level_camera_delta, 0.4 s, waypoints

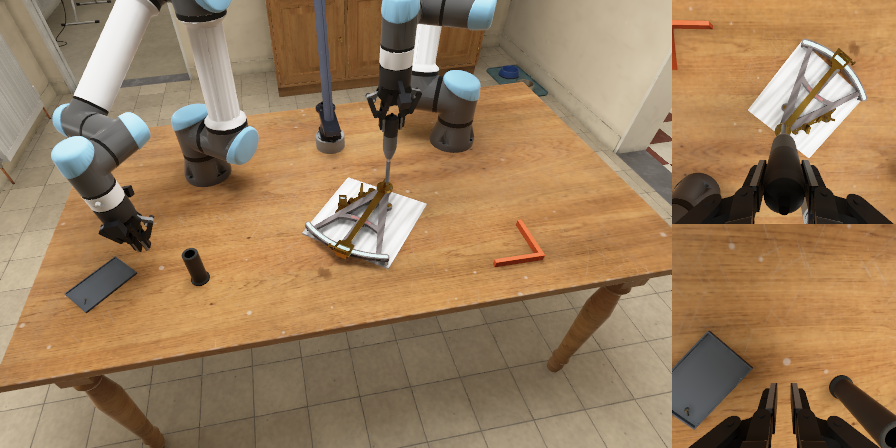R -507 755 678, 9 100 5, 99 -9 14, 14. L 122 580 914, 0 100 -1, -99 -1 -17, 37. Camera 1625, -2 72 69, 100 3 0

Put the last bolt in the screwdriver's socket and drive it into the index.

R424519458494497511500 L502515506500500499490
